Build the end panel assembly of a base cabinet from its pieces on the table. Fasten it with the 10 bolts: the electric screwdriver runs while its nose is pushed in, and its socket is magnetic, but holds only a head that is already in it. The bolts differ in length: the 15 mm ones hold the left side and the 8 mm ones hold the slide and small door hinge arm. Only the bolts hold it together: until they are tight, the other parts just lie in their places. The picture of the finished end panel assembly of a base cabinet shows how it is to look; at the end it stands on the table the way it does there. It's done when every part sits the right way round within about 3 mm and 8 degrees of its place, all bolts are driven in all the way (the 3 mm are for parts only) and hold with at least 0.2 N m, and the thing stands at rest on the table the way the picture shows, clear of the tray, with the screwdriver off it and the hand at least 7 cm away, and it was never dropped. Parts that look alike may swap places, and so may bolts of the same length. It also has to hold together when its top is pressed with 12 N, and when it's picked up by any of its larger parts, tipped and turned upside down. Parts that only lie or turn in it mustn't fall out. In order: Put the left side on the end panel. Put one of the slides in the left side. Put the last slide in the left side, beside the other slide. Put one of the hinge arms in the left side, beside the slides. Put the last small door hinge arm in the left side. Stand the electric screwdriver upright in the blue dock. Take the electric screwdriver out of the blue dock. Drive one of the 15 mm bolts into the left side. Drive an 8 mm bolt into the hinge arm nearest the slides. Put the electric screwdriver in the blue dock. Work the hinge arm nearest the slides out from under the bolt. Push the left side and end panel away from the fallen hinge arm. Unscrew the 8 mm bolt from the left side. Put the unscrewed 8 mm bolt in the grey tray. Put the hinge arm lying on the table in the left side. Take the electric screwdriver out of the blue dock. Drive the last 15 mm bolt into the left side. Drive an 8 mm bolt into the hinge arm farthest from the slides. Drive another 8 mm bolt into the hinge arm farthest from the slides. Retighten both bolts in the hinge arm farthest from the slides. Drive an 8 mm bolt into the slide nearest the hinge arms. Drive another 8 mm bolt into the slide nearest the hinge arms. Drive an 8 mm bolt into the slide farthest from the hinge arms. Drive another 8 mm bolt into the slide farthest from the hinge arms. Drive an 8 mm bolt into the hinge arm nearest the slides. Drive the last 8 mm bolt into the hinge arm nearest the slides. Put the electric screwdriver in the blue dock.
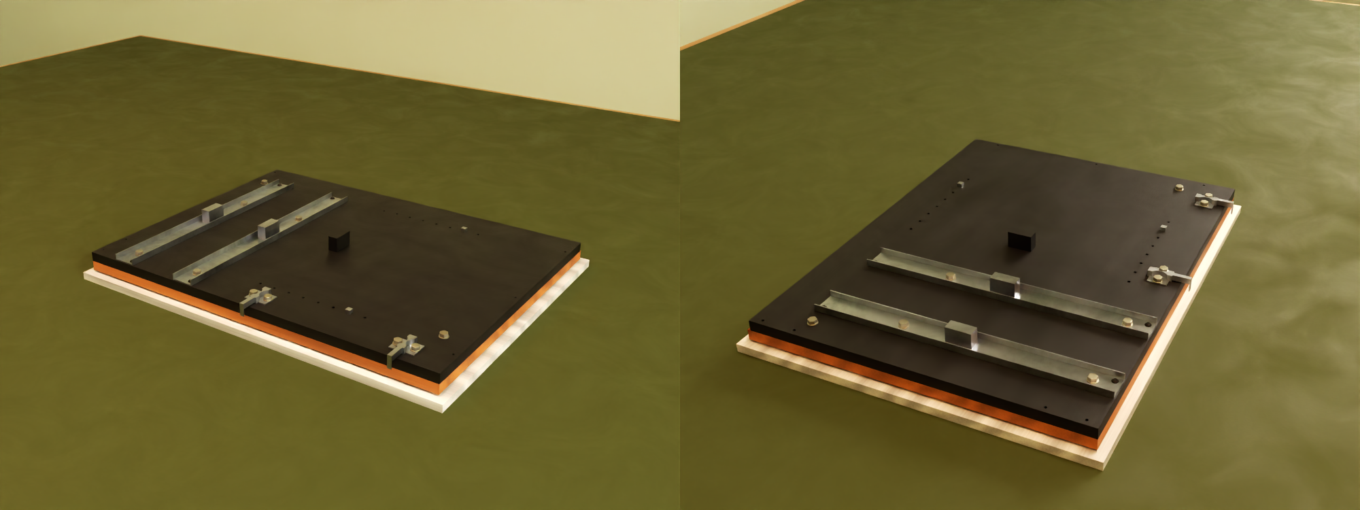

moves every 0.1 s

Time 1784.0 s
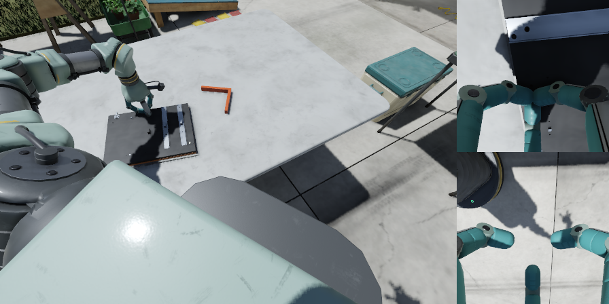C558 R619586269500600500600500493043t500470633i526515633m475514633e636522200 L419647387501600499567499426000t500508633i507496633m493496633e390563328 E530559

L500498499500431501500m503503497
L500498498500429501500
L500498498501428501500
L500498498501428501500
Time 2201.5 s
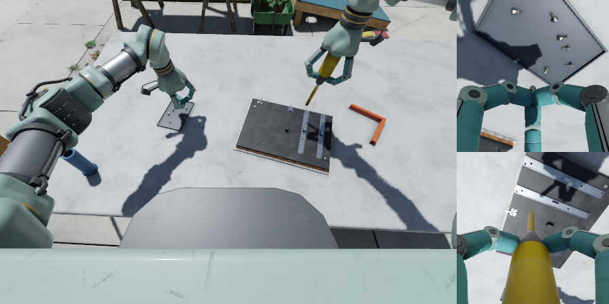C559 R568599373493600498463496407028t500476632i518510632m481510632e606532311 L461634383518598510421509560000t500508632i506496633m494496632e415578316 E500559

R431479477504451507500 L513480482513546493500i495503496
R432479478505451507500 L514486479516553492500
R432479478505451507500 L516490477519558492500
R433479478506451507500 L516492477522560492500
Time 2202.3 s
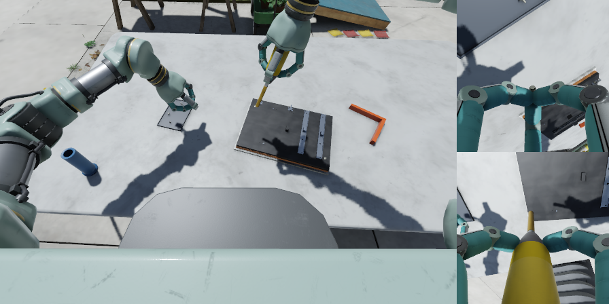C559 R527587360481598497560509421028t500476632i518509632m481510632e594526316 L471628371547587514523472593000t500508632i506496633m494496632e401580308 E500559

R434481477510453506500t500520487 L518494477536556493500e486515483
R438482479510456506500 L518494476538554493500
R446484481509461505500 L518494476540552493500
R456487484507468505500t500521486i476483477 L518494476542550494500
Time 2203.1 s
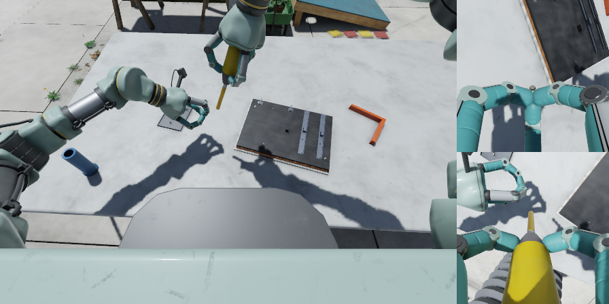C559 R501578354474597497593524472028t500476632i518509632m481510632e579521321 L482622360574565516567428483000t500508632i506496633m494496632e391586300 E500559

R499497498 L520493478549540495500
L518491480546535495500
L516487484540528496500
L514485487531521496500
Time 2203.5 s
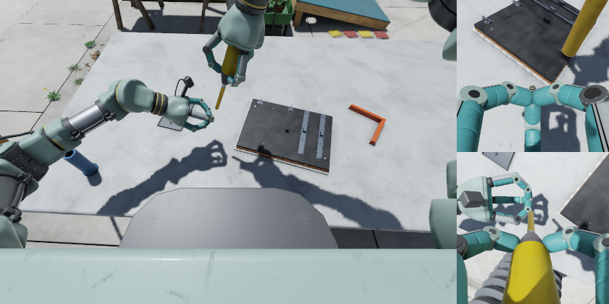C559 R500578354474596497593524472028t500476632i518509632m481510632e578521322 L488619355583554515548446431000t500508632i506496633m494496632e390590296 E500559

L511483492522514497500
Rm524484479 L509484495513509498500
L507486497507505499500
L505490498
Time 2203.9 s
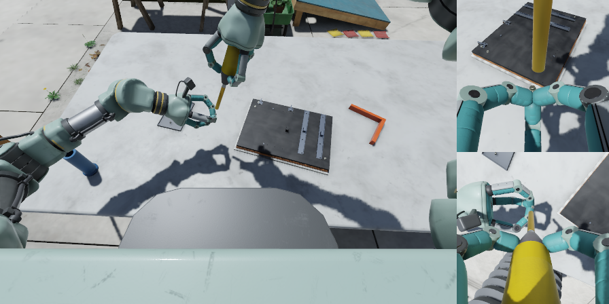C559 R500578354474596497593524472028t500476632i518509632m481510632e578521322 L491615353586550515539456419000t500508632i506496633m494496632e390590295 E500559

L503493498
hold
hold
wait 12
Ri476484477
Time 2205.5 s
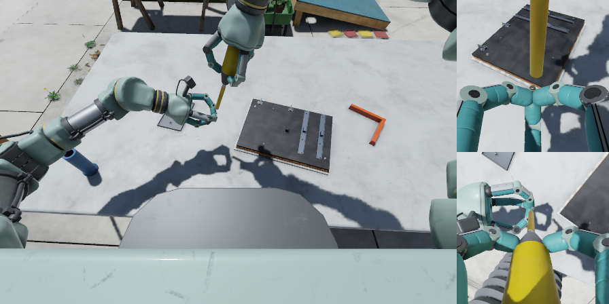C559 R500578354474596497593524472028t500476632i518509632m481510632e578521322 L491614353586549515539456419000t500508632i506496633m494496632e390590296 E500559

hold
hold
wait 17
Rm523484480
hold
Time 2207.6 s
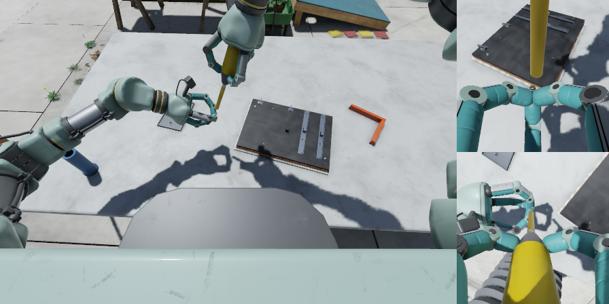C559 R500578354474596497593524472028t500476632i518510632m481510632e578521322 L491614353586549514539456419000t500508632i506496633m494496632e390590296 E500559

hold
Rm524484480
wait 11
R501498499501499500500 L501497499
L501496498499500501500
R501498499501498500500 L501493498498499502500
L502490497497499502500
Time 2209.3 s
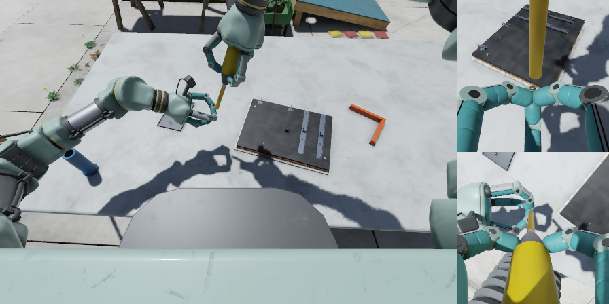C559 R500578354474596497593525473028t500476632i518510632m481510632e578521322 L491613353585550514539456419000t500508632i506496633m494496632e390589296 E500559

R501498498501498500500 L502487497496499502500
R501498498501498500500 L502486497496499502500
R500498498501497500500 L502487497496499502500
R500498499501496500500 L502489497
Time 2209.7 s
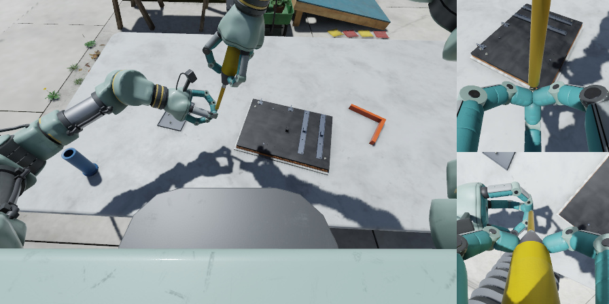C559 R500578354474596498594525476028t500476632i518510632m481510632e578521322 L491610352584552513541453422000t500508632i506496633m494496632e390587298 E500559

R500498499503488500500 L502491498
R500498498507477501500 L502493498
R501498498511461501500
R500498498515449502500
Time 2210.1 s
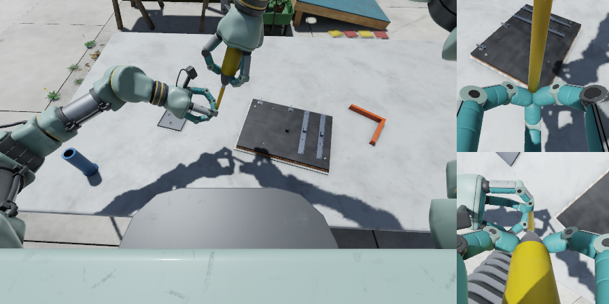C559 R500578353474596498596526495028t500476632i518510632m481510632e578521322 L491608352584553513542453423000t500508632i506496633m494496632e390585299 E500559

R501498499513456502500i477483477
R501499499507475501500 L501497499
R501499499498506500500
R501499499490534499500 L501497499
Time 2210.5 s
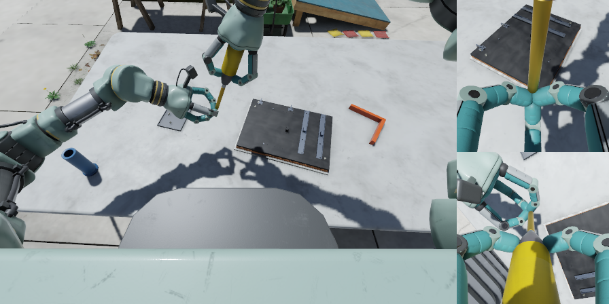C559 R500578354473596498592526530028t500476632i518510632m481510632e579521322 L492608352584553513542453423000t500508632i506496633m494496632e390585299 E500559

R501498498485554498500
R502498498482564497500 L501497499
R502498498481568497500
R502498499481568497500 Li495504496
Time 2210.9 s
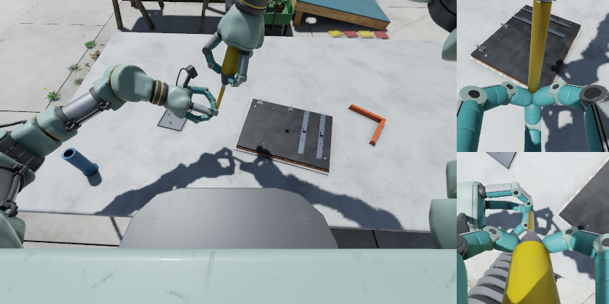C559 R500578354474597497592524469028t500476632i518510632m481510632e578521322 L492608352584553513542453422000t500508632i506496633m494496632e390585299 E500559

R501498499484557498500t500520486
R501498499489540499500t500521486 L500498499
R501498499496514500500
R501498499503491500500
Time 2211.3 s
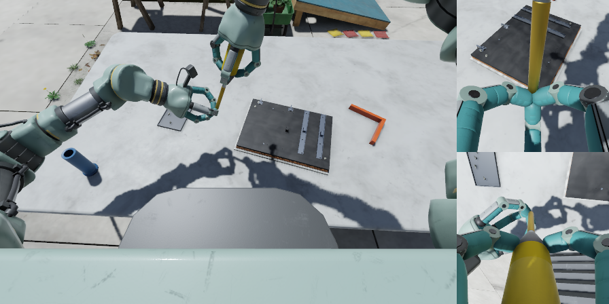C559 R500578354474596496566515427028t500476632i518510632m481510632e578521322 L492608352584553513542453422000t500508632i506496633m494496632e390585299 E500559

R501498498508475501500 L501497498
R501498498510467501500
R501498498511463501500 L501497499
R501498499511462501500
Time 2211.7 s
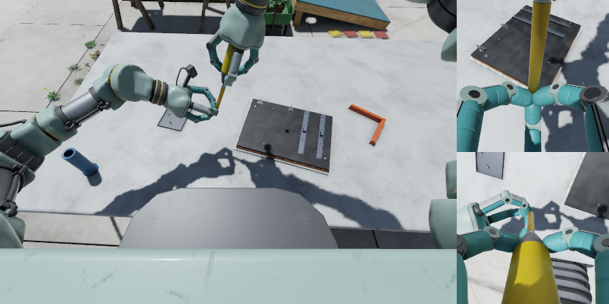C559 R500578354474596497584521450028t500476632i518510632m481510632e578521322 L492607352584553513542453422000t500508632i506496633m494496632e390585299 E500559

R501499499512462501500t500520486
R500499499511462501500 Lt500496497
R501499499510466501500 Li494504495m506503496
R501498498508472501500 Lt500495497
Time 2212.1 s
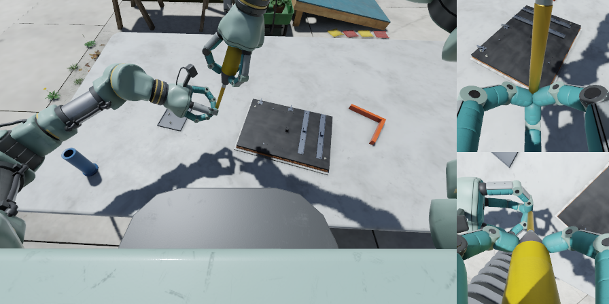C559 R500578354474596497595526484028t500476632i518509632m481510632e578521322 L492607352584553513542453422000t500508632i506496633m494496632e390585299 E500559

R501498498506481501500t500521486
hold
Lt500497498i496504497m504503497
hold
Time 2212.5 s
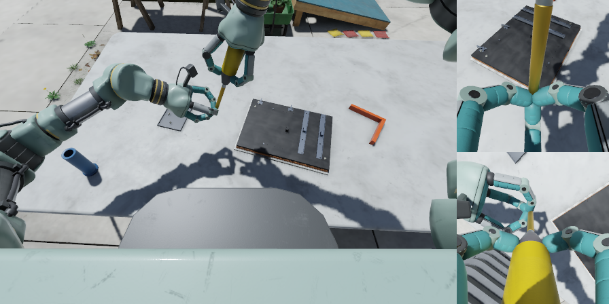C559 R500578354473596498596527505028t500476632i518509632m481510632e579521322 L492607352584553513542453422000t500507632i506496633m494496632e390585299 E500559

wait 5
L500499498
L500500499i496503497
L499503498t500497498m504502498
L499505498i497503497m503501498
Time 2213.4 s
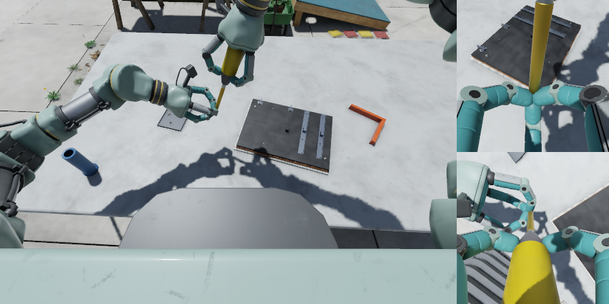C559 R500578353473596498596527506028t500476632i518509632m481510632e579521322 L491608352584553513542453422000t500508633i506496633m493497632e390585299 E500559

R501498499500500499500 L498508498t500498499i497502498
L497510498
L497511498i498502498m503501499
L497511498
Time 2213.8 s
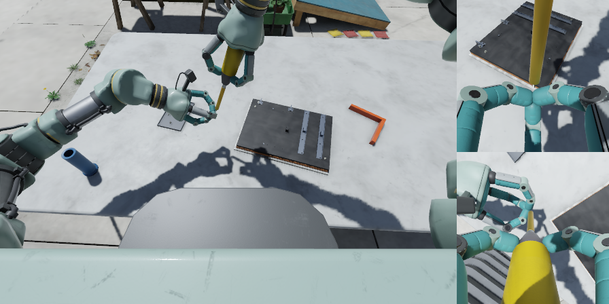C559 R500579354474596498596526506028t500476632i518509632m481510632e578521322 L490611352584553513542453422000t500508633i506496633m493496632e389586298 E500559

L499508498m502501499
hold
hold
hold
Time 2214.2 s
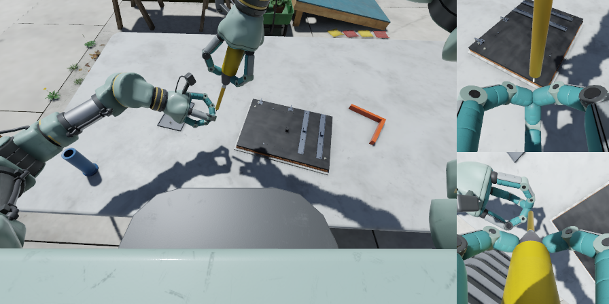C559 R500578354474597498596526506028t500476632i518509632m481510632e578521322 L490613352584553513542453422000t500508633i506496633m493496633e389587297 E500559

hold
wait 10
L500499499
hold
Li497502497m503502498
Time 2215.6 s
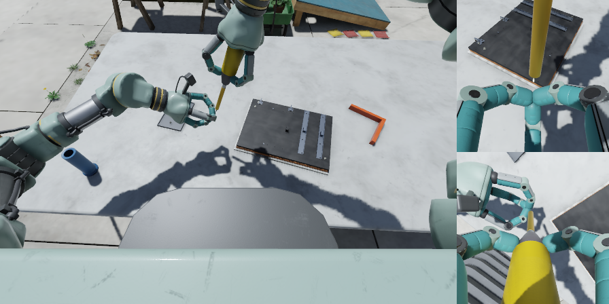C559 R500578354474597498596526506028t500476632i518509632m481510632e578521322 L490613352584553513542453422000t500508633i506496633m493496633e389587297 E500559

Lt500495497i494504496m506503496
Lt500495496i493504494m507504495
hold
Li493505495
hold
Rt500521485
hold
hold
hold
Rt500521486
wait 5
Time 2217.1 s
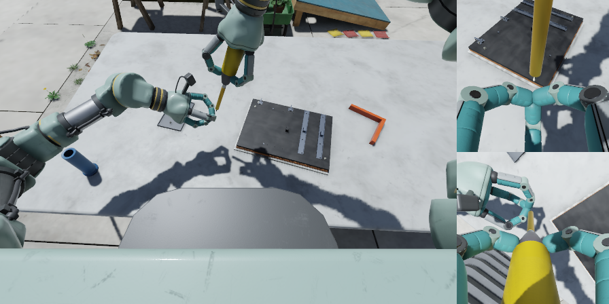C559 R500578354474597498596526506028t500476632i518509632m481510632e578521322 L490613352584553513542453422000t500507633i506496633m494497632e389587297 E500559

hold
Rm524485480
hold
Rt500521485
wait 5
